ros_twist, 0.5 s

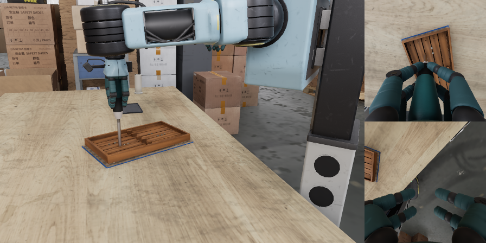R 395 -340 278, 0 0 -100, 1 -100 0, 30, tips 19 -23 109, 19 23 109, -19 23 109, -19 -23 109. L 485 175 164, -1 0 -100, 80 -60 -1, 4, tips 19 11 130, 19 -10 131, -19 -8 130, -19 8 130. Base. Camera -132 851 411, 47 -82 -32, -86 -50 2

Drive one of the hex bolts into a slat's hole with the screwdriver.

right_twist: {linear: {x: 0.000, y: 0.000, z: 0.000}, angular: {x: 0.00, y: 0.00, z: 0.00}}
right_gripper: {position: 0.030}
right_thumb: {thumb_x: 0.000, thumb_y: 0.000, thumb_z: 0.000}
right_index: {index_x: 0.000, index_y: 0.000, index_z: 0.000}
right_middle: {middle_x: 0.000, middle_y: 0.000, middle_z: 0.000}
right_ring: {ring_x: 0.000, ring_y: 0.000, ring_z: 0.000}
left_twist: {linear: {x: 0.001, y: 0.001, z: 0.000}, angular: {x: -0.01, y: -0.01, z: -0.67}}
left_gripper: {position: 0.000}
left_thumb: {thumb_x: 0.000, thumb_y: 0.000, thumb_z: 0.000}
left_index: {index_x: 0.000, index_y: 0.000, index_z: 0.000}
left_middle: {middle_x: 0.000, middle_y: 0.000, middle_z: 0.000}
left_ring: {ring_x: 0.000, ring_y: 0.000, ring_z: 0.000}
cmd_vel: {linear: {x: 0.000, y: 0.000}, angular: {z: 0.000}}
